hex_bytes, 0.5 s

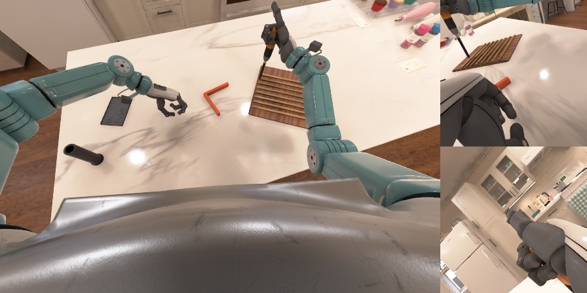R 113 302 515, -99 -6 8, 9 -15 98, 0, tips 67 94 79, 22 37 62, 5 35 56. L -172 500 338, 16 94 -31, -95 6 -31, 2, tips 17 -34 106, 18 -60 108, 6 -44 74. Base. Head -4 68. Camera 550, 0 93 38, 100 0 0

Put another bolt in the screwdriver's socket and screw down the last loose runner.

7519686E46F885D8B8FFF800800800800800800800800800800800800800800800F8C800800800800800800800800800800800800800800
